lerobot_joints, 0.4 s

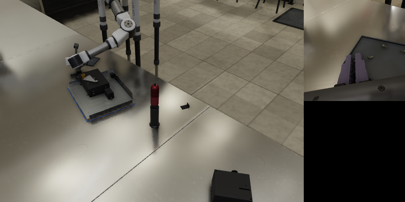R joints -72 62 102 89 58 99 108, 582 29 17, -56 -69 -46, -78 63 0, 6. Torso joints 661. Base. Camera 1483 1201 856, -64 -43 -64, -56 83 0
{"j1.pos": -71.9, "j2.pos": 62.4, "j3.pos": 102.3, "j4.pos": 88.7, "j5.pos": 58.4, "j6.pos": 98.6, "j7.pos": 107.9, "grip.pos": 6, "t1.pos": 661.4, "forward.pos": 0.0, "left.pos": 0.0, "turn_left.pos": 0.0}

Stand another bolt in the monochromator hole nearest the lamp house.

{"j1.pos": -71.8, "j2.pos": 62.4, "j3.pos": 102.3, "j4.pos": 88.7, "j5.pos": 58.4, "j6.pos": 98.7, "j7.pos": 107.9, "grip.pos": 0, "t1.pos": 674.1, "forward.pos": 0.0, "left.pos": 0.1, "turn_left.pos": 0.0}
